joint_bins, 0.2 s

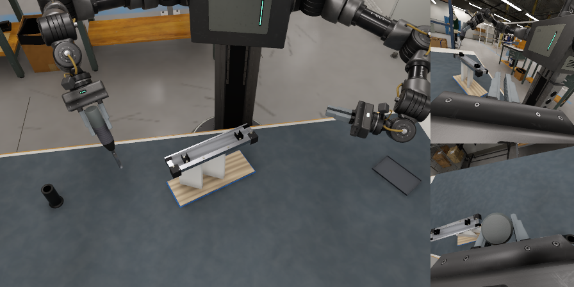R joints 94 60 -76 94 -60 4 99, 655 -349 344, 58 45 -68, 52 -85 -11, 37. L joints 75 65 -87 86 -36 82 -138, 465 312 290, -26 -96 0, -96 26 0, 9. Torso joints 720. Base. Camera 1267 30 1099, -62 -6 -78, -10 99 1

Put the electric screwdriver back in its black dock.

129 127 126 109 120 118 135 63 128 128 128 128 128 128 128 22 128 128 128 128
